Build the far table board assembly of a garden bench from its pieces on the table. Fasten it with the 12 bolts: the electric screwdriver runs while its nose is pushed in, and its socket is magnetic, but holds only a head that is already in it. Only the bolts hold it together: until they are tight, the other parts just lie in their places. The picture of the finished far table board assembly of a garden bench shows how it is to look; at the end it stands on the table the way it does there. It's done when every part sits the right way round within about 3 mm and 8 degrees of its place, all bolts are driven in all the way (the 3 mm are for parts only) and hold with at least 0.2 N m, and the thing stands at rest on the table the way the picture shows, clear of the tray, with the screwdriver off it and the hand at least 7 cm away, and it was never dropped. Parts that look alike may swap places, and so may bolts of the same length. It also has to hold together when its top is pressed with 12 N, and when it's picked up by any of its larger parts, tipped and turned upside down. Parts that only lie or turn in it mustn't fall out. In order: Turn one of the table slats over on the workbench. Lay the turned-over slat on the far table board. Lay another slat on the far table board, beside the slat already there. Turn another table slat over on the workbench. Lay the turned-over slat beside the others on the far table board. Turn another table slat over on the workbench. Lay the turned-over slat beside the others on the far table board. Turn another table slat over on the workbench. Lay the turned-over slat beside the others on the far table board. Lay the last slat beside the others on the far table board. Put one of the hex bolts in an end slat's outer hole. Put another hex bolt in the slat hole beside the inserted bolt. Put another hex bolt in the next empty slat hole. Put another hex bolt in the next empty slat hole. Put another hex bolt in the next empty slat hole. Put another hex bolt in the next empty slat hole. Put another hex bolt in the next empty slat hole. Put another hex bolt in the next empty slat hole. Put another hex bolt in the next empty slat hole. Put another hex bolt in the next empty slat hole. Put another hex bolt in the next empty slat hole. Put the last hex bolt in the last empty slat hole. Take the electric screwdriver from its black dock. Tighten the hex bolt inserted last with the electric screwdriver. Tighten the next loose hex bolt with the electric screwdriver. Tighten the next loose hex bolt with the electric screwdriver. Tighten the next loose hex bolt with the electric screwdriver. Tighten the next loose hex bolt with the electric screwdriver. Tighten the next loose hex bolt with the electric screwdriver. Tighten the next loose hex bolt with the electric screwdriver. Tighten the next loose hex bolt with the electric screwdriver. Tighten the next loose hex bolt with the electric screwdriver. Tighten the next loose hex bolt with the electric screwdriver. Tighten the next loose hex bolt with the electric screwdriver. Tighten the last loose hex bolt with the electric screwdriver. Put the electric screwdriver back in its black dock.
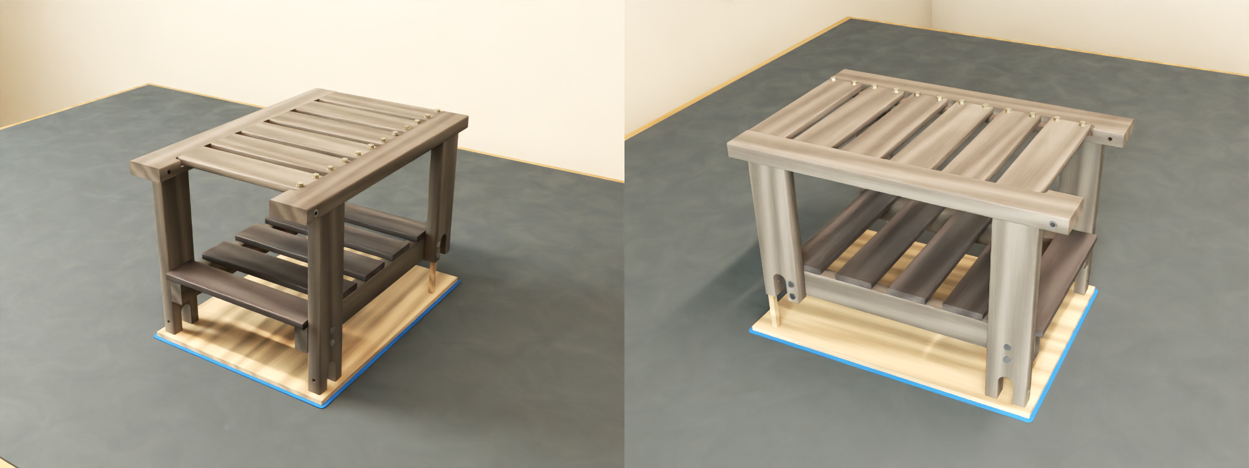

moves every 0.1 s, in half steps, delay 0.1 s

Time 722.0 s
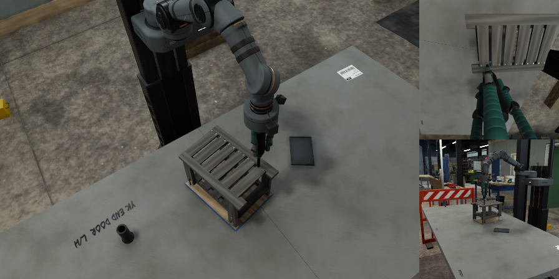C553 R524731411501600499400501509037e495628454

hold
R500512500
hold
hold
hold
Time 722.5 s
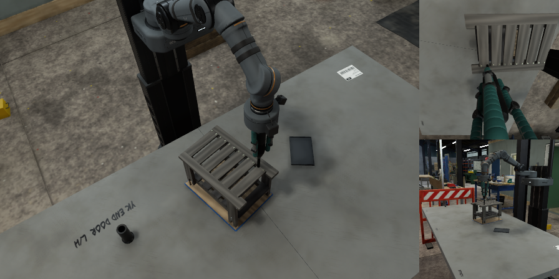C553 R524731411500600499400500509037e495629454

hold
R501500498500500500500
hold
R501502498500500500500
hold
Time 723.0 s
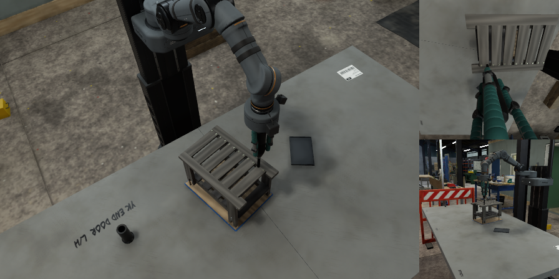C553 R524730411500600500400500509037e495629454

hold
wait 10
R501494498
R501482498
R504476495
R507474491
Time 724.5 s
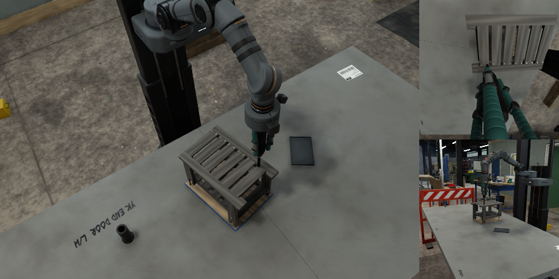C553 R525728410500600500400500509037e495628454

R510484487500498500500
R512494484
R512500484500498500500
R513500487
R508500493
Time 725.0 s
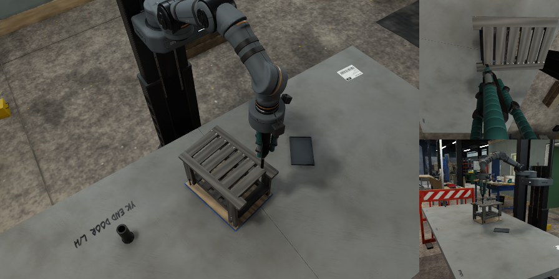C553 R527726406500600500400500508037e497632452

hold
hold
R500496500
hold
hold
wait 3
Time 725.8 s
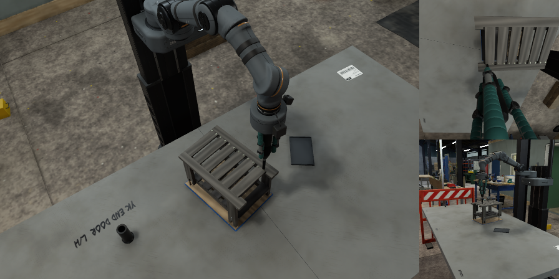C553 R528726406500600500400500507037e497633452

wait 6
R499500502
R500506503
R500508503
R500508503
R499508502
R499510502
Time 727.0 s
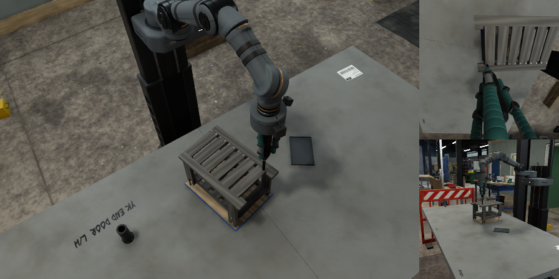C553 R528728406500600499400500507037e497633452

hold
hold
R501508498
hold
hold
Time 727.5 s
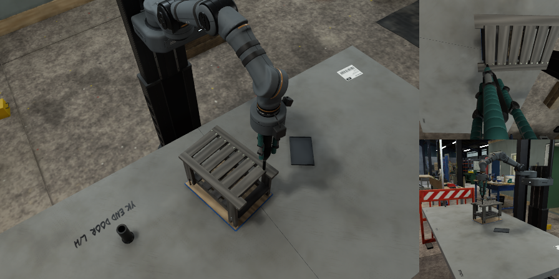C553 R528729406500600499400500507037e497633452

hold
R500506500
R502508501
hold
hold
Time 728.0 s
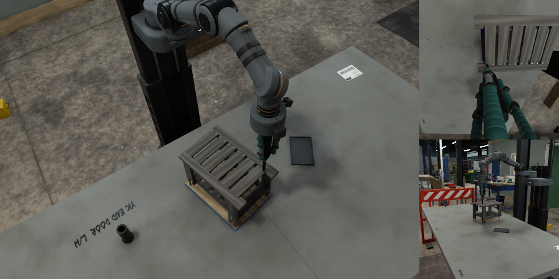C553 R528729406500600499400500507037e497634452

R500508500
hold
hold
R500508500
hold
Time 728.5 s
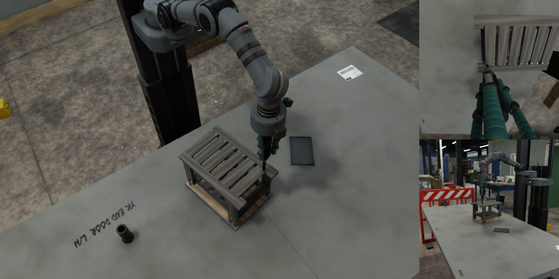C553 R528729406500600499400500507037e497634452

hold
hold
hold
hold
hold
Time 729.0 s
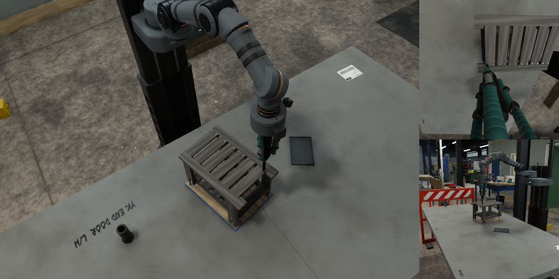C553 R528730406500600499400500507037e497634452

R500510500
hold
R499510502
hold
R500510500
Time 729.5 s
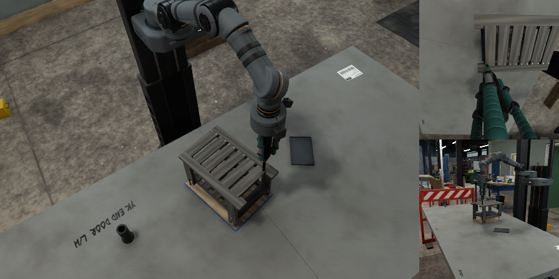C553 R528730406501600499400501508037e497634452

hold
R502512501
hold
hold
hold
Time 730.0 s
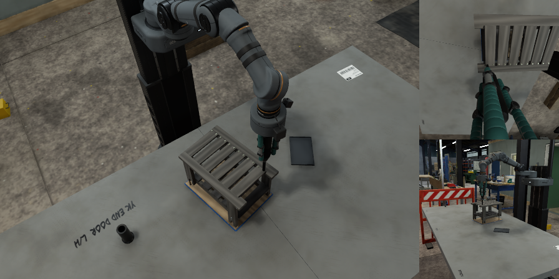C553 R528730406500600499400500507037e498634452

R500512500503502500500
hold
hold
hold
hold
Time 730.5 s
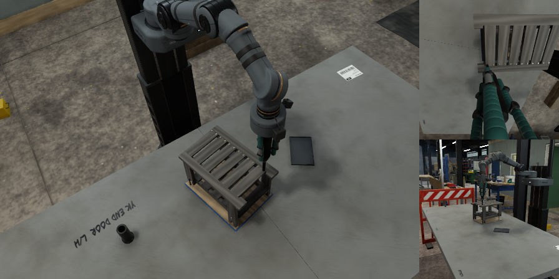C553 R528730406500600500400500508037e498635451

R500512503500502500500
hold
hold
R500512500
hold
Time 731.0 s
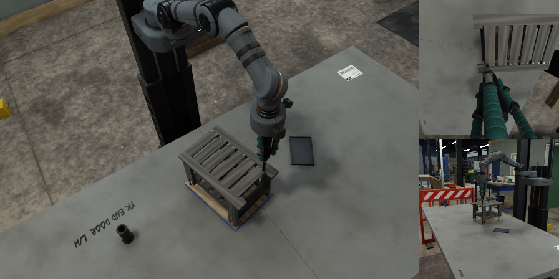C553 R528731406500600499400500509037e498634452

hold
hold
R500512500
R500512500502502501500
hold
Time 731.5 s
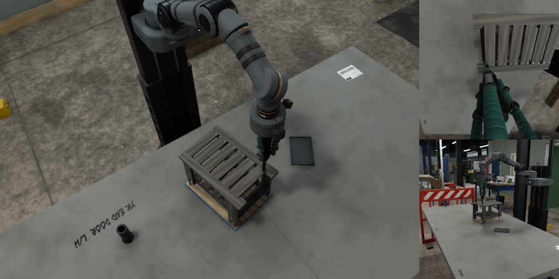C553 R528731406500600500400500510037e498635452

hold
hold
R499512502
hold
hold
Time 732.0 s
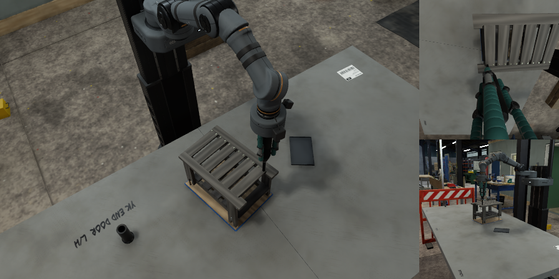C553 R528731406500600499400501510037e498635452

R500512500502502501500
hold
hold
hold
R499512502501502498500
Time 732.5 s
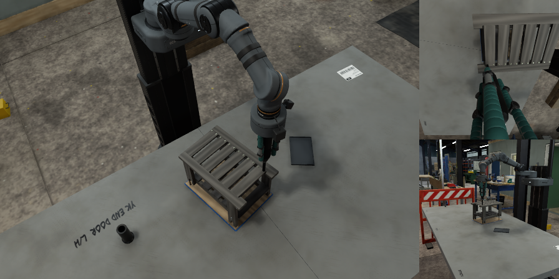C553 R528731406500600500400500510037e498635451

R501498498500500500500
hold
hold
hold
hold
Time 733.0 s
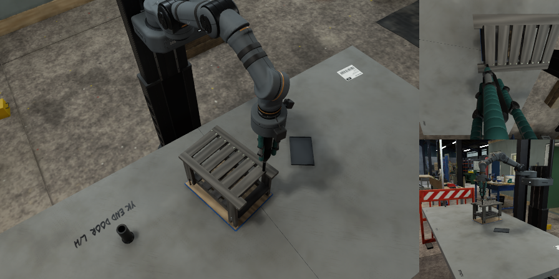C553 R528730406500600500400500509037e498635452

hold
hold
hold
hold
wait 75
R500494500
